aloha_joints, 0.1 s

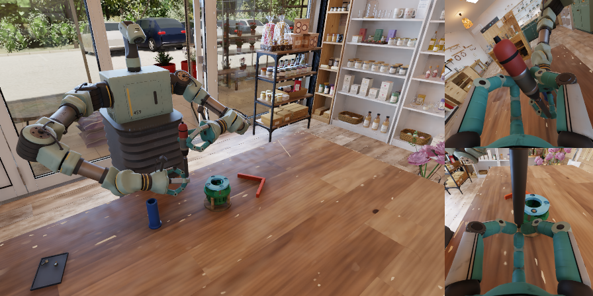R joints 86 40 -121 100 15 28 161, 490 -15 885, 8 95 -30, 85 -23 -47, 8, tips 0 -12 133, 10 6 133, -10 6 133. L joints 47 36 -42 111 -85 45 -141, 497 -9 1053, 17 -98 -4, -98 -17 0, 21, tips 0 29 146, 6 -12 140, -6 -12 140. Torso joints 322. Base. Camera 1256 -400 1460, -72 52 -46, 59 81 -1
[0.816, 0.621, -0.735, 1.939, -1.480, 0.782, -2.463, 0.15, 0.000, 0.029, 0.146, 0.006, -0.012, 0.140, -0.006, -0.012, 0.140, 1.508, 0.702, -2.113, 1.742, 0.267, 0.493, 2.816, 0.05, 0.000, -0.012, 0.133, 0.010, 0.006, 0.133, -0.010, 0.006, 0.133, 0.322, 0.000, 0.000, 0.000]

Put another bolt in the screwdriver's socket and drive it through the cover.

[0.816, 0.621, -0.735, 1.940, -1.480, 0.781, -2.461, 0.04, -0.001, 0.001, 0.133, -0.005, 0.003, 0.130, 0.005, 0.003, 0.130, 1.508, 0.702, -2.114, 1.740, 0.266, 0.495, 2.815, 0.10, 0.000, -0.015, 0.133, 0.013, 0.007, 0.133, -0.013, 0.007, 0.132, 0.322, 0.000, 0.000, 0.000]
